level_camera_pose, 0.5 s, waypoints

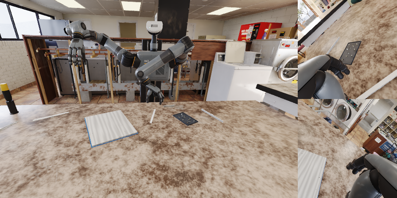R -409 119 857, 0 100 0, 10 0 -99, 96, tips 17 -13 122, 29 106 124, 6 107 125, -18 107 121. L 48 393 901, 0 100 0, -98 0 18, 76, tips 17 0 124, 28 -92 125, 6 -93 125, -13 -40 67. Base. Camera 1245, 1 38 92, 100 -2 0
R398530464500600500510500401096t500500500i500500500m500500500r500500500 L512598475500600500402500518076t500500500i500500500m500500500r500500500 B500500500

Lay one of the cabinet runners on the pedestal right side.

L512598475500600500402500518035t500480500i498523500m500524500
